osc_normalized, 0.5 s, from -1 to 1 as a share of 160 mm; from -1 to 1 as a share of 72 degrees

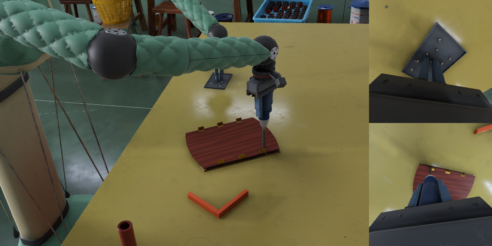R 900 6 933, 2 -3 -100, -54 -84 1, 36. L 636 519 780, -1 -1 -100, -93 -37 1, 10. Camera 1040 -1172 1655, -28 80 -54, 96 28 -9

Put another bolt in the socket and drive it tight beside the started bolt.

[0.000, -0.001, 0.000, 0.000, 0.000, 0.000, 1.00, -0.022, 0.047, 0.215, 0.000, 0.000, 0.000, 0.82]
